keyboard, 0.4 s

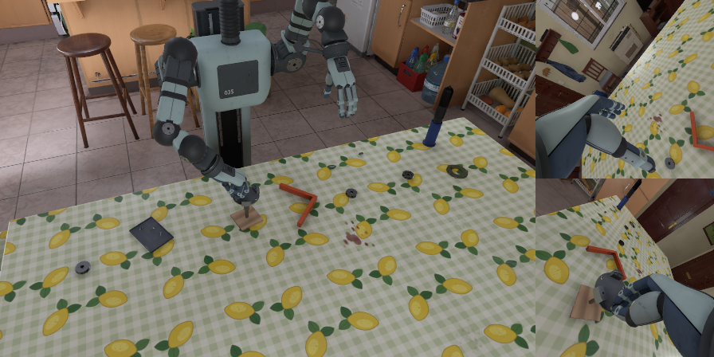R -85 759 759, 0 100 0, 100 0 5, 1, tips 13 33 104, 20 47 105, 5 47 105, -9 36 47. L 178 521 852, 0 100 0, -34 0 94, 81, tips 13 10 103, 18 -89 104, 3 -89 105, -11 -90 102. Base. Camera 882, 1 68 74, 100 -1 0

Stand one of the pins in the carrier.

R> a1 f7 x1
